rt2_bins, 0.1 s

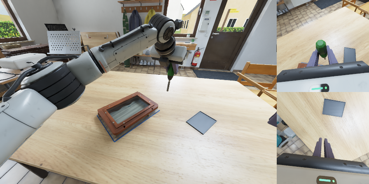R 357 -410 212, 0 0 -100, 56 -83 -1, 10. L 644 -174 258, 57 -42 -70, -60 -80 0, 30. Base. Camera 160 0 444, 84 0 -55, 0 -100 0

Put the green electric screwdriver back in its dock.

0 123 124 128 128 128 125 234 126 121 128 128 128 124 255 128 128 120
